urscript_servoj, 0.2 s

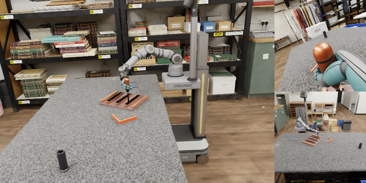R joints -9 64 38 63 43 47 -27, 451 451 155, -69 58 -43, 67 74 -8, 0, tips 13 34 102, 18 40 103, 5 36 102. Torso joints 494. Base. Camera 362 2037 743, 3 -93 -36, -100 -1 -6
servoj([-0.1588, 1.1239, 0.6708, 1.0997, 0.7484, 0.8279, -0.4627])
rq_move(255)
set_thumb([0.013, 0.034, 0.102])
set_index([0.018, 0.040, 0.103])
set_middle([0.005, 0.036, 0.102])
set_torso([0.494])
set_base([0.000, 0.000, 0.0000])

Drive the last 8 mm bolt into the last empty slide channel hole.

servoj([-0.1404, 1.1113, 0.6806, 1.1369, 0.7554, 0.8166, -0.4820])
set_thumb([0.011, 0.053, 0.093])
set_index([0.016, 0.026, 0.096])
set_middle([0.004, 0.033, 0.100])
